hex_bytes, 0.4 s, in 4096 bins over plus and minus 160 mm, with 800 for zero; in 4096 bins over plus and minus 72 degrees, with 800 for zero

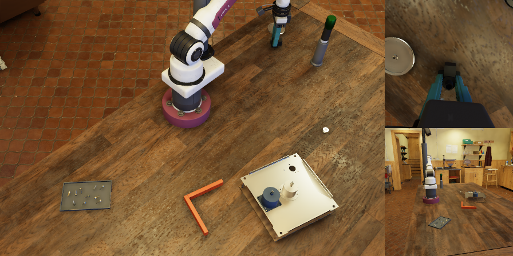R 350 1092 1284, 1 100 0, 4 0 -100, 22. Camera 1880, 1 79 61, 100 -2 0

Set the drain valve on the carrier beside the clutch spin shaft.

7CFA597027F97FB958FF6
